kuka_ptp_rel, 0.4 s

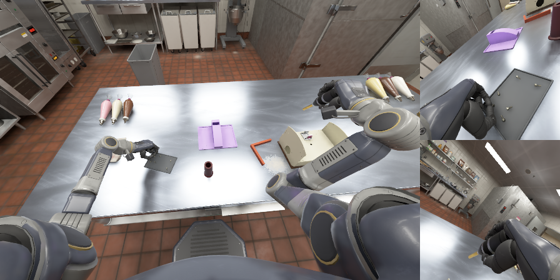R joints 24 36 23 124 23 -91 -22, 471 -421 370, 59 -15 -80, 77 -20 61, 27, tips 14 26 124, 24 68 125, 7 69 125, -10 43 56, -22 42 51. L joints 60 41 -68 64 76 -65 -54, 518 272 -1, -9 -17 -98, -74 67 -5, 0, tips 18 -39 105, 19 -52 107, 6 -44 67, -10 -40 59, -21 -40 54. Torso joints 582. Base. Camera 107 -6 674, 59 -4 -80, -7 -100 0

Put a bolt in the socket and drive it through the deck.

R: GRIP(12.0)
L: SET_middle({middle_x 0.1, middle_y -1.1, middle_z -1.4})
L: SET_ring({ring_x -0.9, ring_y -1.6, ring_z -1.1})
L: SET_little({little_x -0.3, little_y -0.8, little_z -1.1})
